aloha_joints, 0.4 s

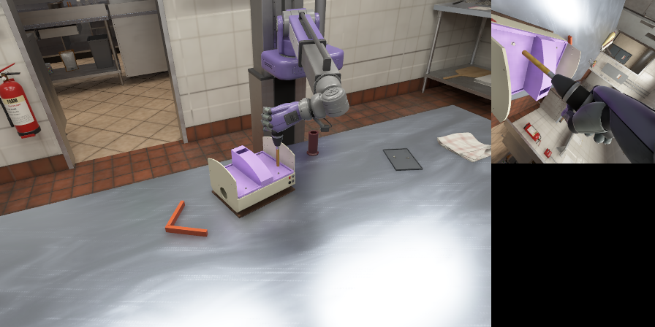R joints 20 83 235 -70 -103 8, 571 -392 255, -94 -29 -20, 33 -91 -23, 0, tips 36 65 102, 19 31 75, 5 29 74, -8 26 68, -19 29 65. Torso joints 682. Base. Camera 1470 -762 711, -80 27 -53, 35 93 -6
[0.342, 1.453, 0.235, -1.220, -1.795, 0.131, 0.00, 0.036, 0.065, 0.102, 0.019, 0.031, 0.075, 0.005, 0.029, 0.074, -0.008, 0.026, 0.068, -0.019, 0.029, 0.065, 0.682, 0.000, 0.000, 0.000]

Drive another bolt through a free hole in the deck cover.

[0.340, 1.522, 0.229, -1.184, -1.845, 0.083, 0.00, 0.034, 0.072, 0.098, 0.020, 0.031, 0.055, 0.005, 0.029, 0.072, -0.009, 0.028, 0.054, -0.015, 0.030, 0.062, 0.682, 0.000, 0.000, 0.000]
